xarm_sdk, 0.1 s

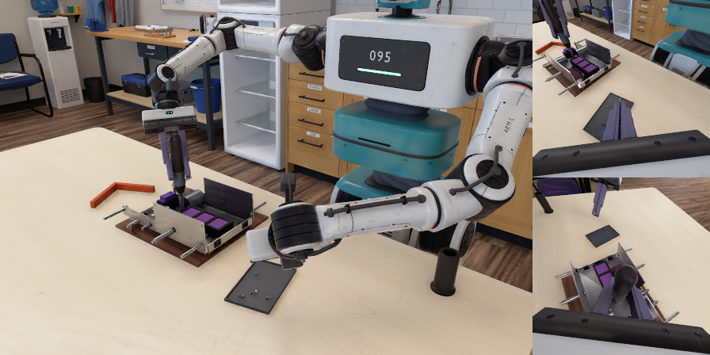R 422 -363 147, 32 56 -77, 87 -49 0, 30. L 456 -10 98, -52 -55 -66, -77 63 9, 2. Base. Camera 990 442 577, -67 -61 -42, -67 74 -1
right.set_servo_cartesian([421.9, -362.6, 146.9, -179.8, -40.0, 60.2])
right.set_gripper_position(197)
left.set_servo_cartesian([455.8, -10.4, 98.0, 172.0, -48.5, -122.9])
left.set_gripper_position(11)
base.move(0.0, 0.0, 0.0)

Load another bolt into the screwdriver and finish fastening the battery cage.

right.set_servo_cartesian([421.2, -361.8, 161.3, -179.8, -39.9, 60.2])
right.set_gripper_position(0)
left.set_servo_cartesian([456.0, -10.5, 98.1, 172.0, -48.5, -122.9])
left.set_gripper_position(1)
base.move(-0.2, 0.0, 0.0)
